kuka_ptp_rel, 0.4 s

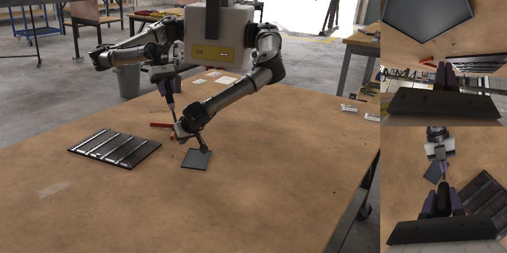R joints 68 39 -69 124 59 -70 32, 482 -56 242, 42 49 -77, 76 -65 0, 27. L joints 85 16 -114 64 138 -67 80, 563 36 92, -39 -46 -80, 76 -65 0, 2. Torso joints 305. Base. Camera 1660 472 705, -85 -31 -43, -35 94 2

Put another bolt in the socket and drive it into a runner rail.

R: GRIP(0.0)
L: PTP_REL {A1 0.81, A2 0.38, A3 0.18, A4 1.63, A5 -0.14, A6 0.31, A7 1.20}
L: GRIP(0.1)
